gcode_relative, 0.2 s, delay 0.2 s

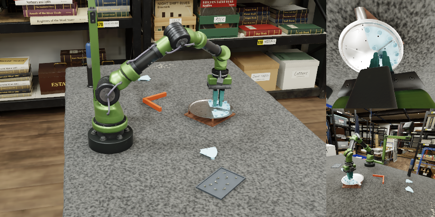R 473 143 822, 0 0 -100, 99 -14 0, 13. Camera -90 -1337 1534, 19 88 -43, 98 -21 1

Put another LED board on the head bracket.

G91 G1 X0.0 Y0.1 Z-2.5 A0.0 B0.0 C0.0 S10.3
